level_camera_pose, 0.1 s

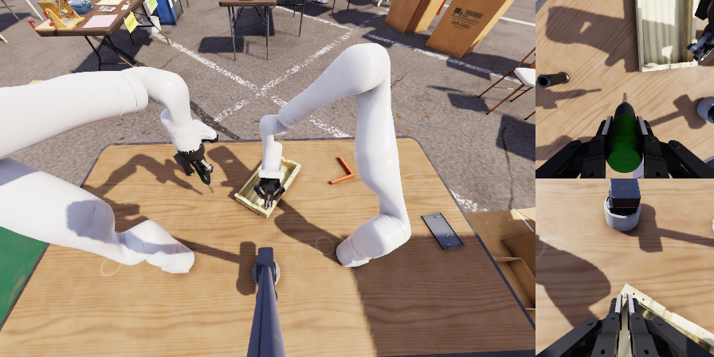R 3 714 345, -7 83 -56, -100 -5 4, 6. L -228 545 384, -1 100 1, 78 1 -62, 32. Camera 1573, 0 84 54, 100 0 0
R501679336493583444400495504006 L443636346499600501578501438032

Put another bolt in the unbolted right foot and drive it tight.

R501679336493583444400495504000 L443636346499600501578501438000
